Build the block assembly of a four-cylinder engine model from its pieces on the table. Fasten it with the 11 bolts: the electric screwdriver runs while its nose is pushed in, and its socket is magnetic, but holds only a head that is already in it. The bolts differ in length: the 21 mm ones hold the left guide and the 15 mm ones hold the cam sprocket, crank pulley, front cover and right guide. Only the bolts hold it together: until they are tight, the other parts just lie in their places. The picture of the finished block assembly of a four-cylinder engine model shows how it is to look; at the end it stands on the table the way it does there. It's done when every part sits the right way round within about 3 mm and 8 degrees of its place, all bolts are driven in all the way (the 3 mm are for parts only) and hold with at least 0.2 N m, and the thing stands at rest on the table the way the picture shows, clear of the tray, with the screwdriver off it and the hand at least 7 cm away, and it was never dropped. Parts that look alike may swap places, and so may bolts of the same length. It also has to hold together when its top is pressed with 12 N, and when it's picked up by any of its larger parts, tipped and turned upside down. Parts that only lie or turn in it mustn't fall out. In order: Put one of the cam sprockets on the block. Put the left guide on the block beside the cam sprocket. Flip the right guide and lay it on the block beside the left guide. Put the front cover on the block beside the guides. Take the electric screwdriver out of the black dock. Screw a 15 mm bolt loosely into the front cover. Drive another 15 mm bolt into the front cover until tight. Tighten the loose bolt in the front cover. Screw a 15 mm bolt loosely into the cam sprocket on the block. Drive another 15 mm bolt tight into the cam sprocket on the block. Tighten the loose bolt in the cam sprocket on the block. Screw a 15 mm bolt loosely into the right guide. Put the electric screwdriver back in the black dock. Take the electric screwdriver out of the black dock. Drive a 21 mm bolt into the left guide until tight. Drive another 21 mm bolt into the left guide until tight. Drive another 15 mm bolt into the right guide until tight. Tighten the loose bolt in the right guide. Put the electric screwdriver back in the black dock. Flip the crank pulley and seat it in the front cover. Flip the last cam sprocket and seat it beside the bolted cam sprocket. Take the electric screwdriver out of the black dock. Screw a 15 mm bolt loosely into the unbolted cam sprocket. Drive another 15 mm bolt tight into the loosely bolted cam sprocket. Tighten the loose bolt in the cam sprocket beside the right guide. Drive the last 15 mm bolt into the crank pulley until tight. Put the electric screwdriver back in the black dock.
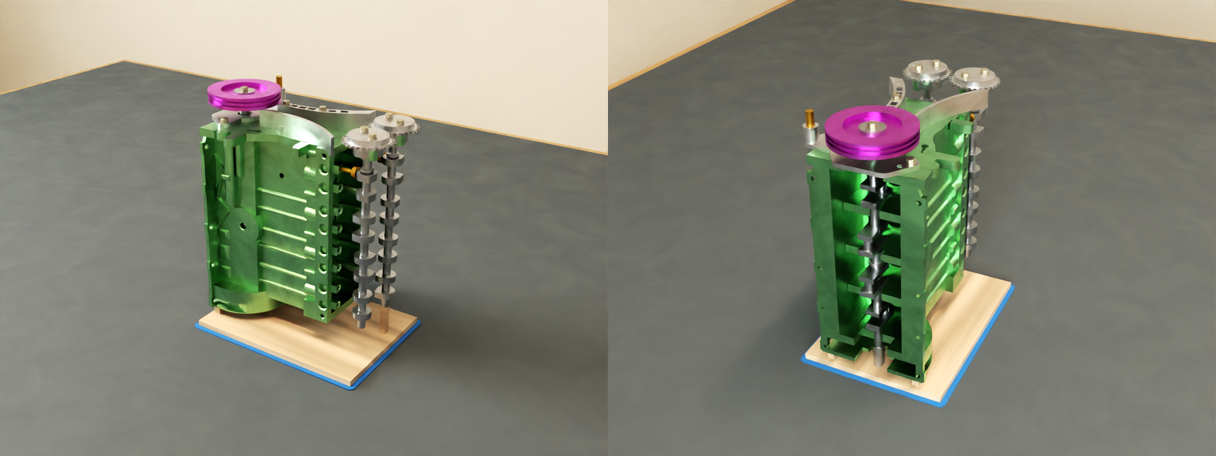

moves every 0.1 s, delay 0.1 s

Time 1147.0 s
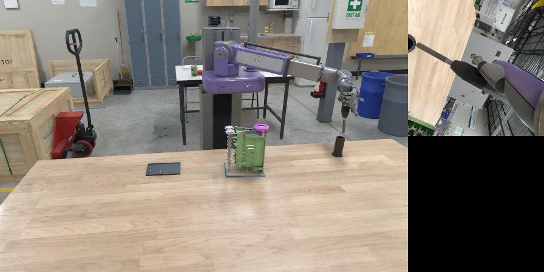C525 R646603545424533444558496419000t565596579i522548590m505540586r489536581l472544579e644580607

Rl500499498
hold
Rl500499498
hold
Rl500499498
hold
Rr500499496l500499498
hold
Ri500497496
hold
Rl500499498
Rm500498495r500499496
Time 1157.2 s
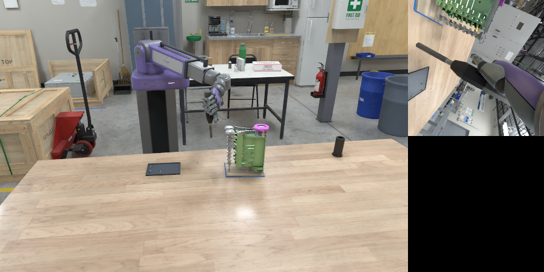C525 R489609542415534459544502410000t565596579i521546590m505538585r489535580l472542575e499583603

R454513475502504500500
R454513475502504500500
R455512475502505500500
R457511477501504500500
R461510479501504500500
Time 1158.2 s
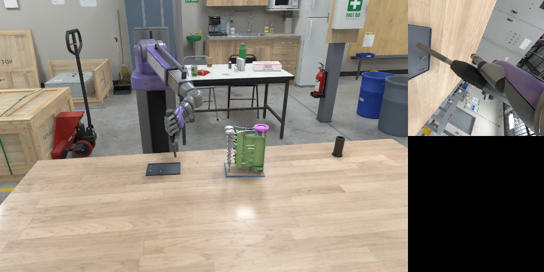C525 R452620521410533472532507405000t565596579i521546590m505538585r489535580l472542575e475592582

hold
hold
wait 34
R498497500
R497494500500502499500
R494492499501504499500
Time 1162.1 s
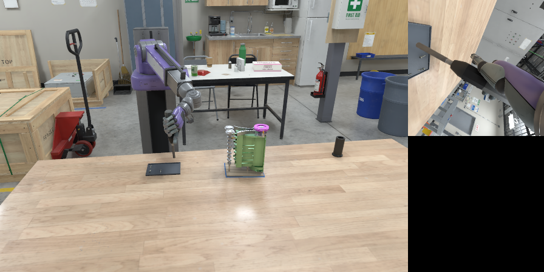C525 R451620521410533472532507406000t565596579i521546590m505538585r489535580l472542575e475591582

R489496497501509499500
R483502495500515499500
R481507494500518500500
R480508494500518500500
R480509494500518499500
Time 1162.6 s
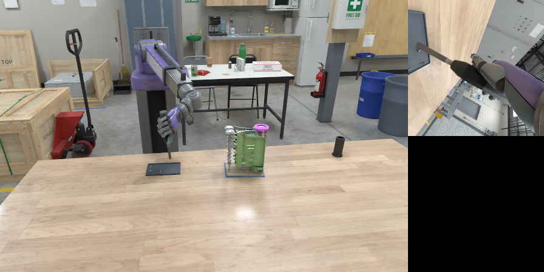C525 R445621519406533491512507401000t565596579i521546590m505538585r489535580l472542575e476593571

R480509494500518499500
R480508494500517499500
R482507495500515500500
R488508497500510500500
R494508498500506499500
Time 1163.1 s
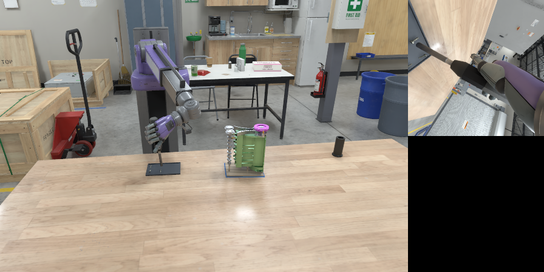C525 R436626517407533518484507402000t565596579i521546590m505538585r489535580l472542575e475598558

R497504500
hold
hold
hold
hold
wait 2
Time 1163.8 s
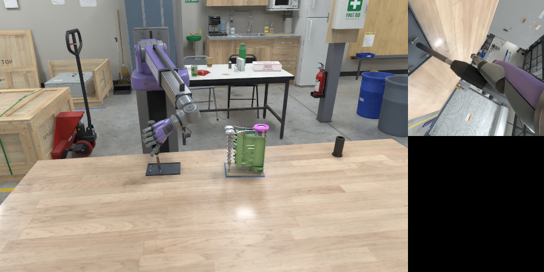C525 R435628517408534521480507402000t565596579i521546590m505538585r489535580l472542575e475599556

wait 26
R501498503
R502498504
R502498504
hold
R499500501
R499501501
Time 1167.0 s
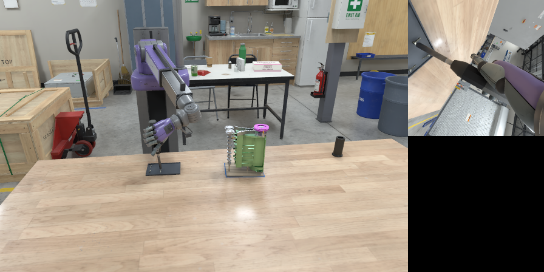C525 R436628518408534521481507402000t565596579i521546590m505538585r489535580l472542575e476599557

R499501500
R499501500
R498501499
R498501500
R498500500
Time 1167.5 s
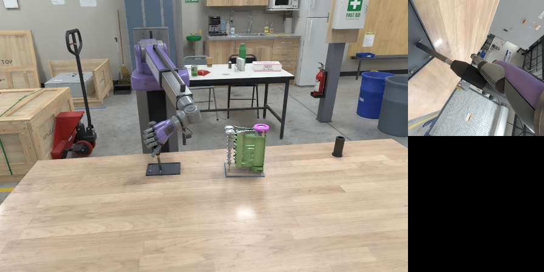C525 R435629517408534521480507402000t565596579i521546590m505538585r489535580l472542575e476600557

hold
hold
hold
hold
R499498501500500500500
hold
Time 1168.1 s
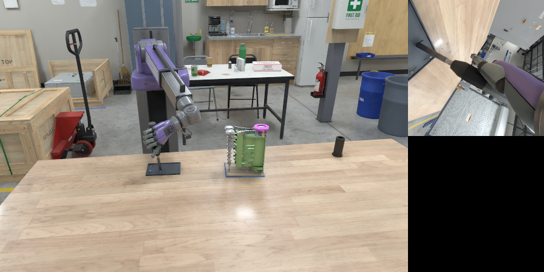C525 R435630517408534521481507402000t565596579i521546590m505538585r489535580l472542575e476600557

hold
R499499501
hold
R502500501
R507500500
